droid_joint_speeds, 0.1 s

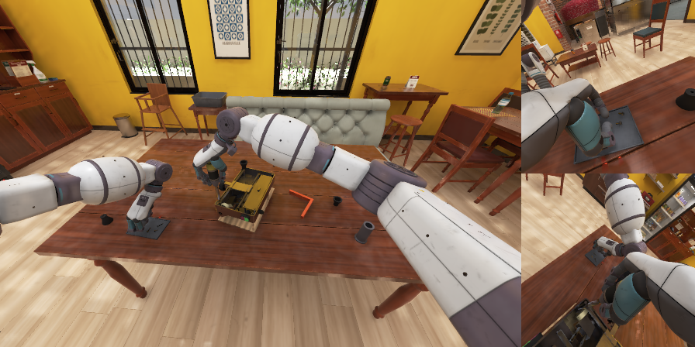R joints 100 15 -72 85 82 -71 -27, 731 181 230, 9 -7 -99, 0 100 -7, 22, tips 21 31 152, 33 75 154, 8 73 154. L joints 104 49 -104 72 90 -105 -156, 673 507 28, 2 26 -97, 100 -9 0, 1, tips 24 -42 134, 27 -74 136, 9 -54 92. Torso joints 454. Base. Head 0 38. Camera 216 0 664, 79 0 -62, 0 -100 0

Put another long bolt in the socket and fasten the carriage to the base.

[-0.04, 0.04, 0.03, 0.03, 0.02, 0.05, -0.02, 0.94, 0.000, 0.000, 0.000, 0.000, 0.000, 0.000, 0.000, 0.000, 0.000, 0.00, 0.00, 0.00, 0.00, 0.00, 0.00, 0.00, 0.98, 0.000, 0.000, 0.000, 0.000, 0.000, 0.000, 0.000, 0.000, 0.000, 0.000, 0.000, 0.000, 0.00, 0.00, 0.00]
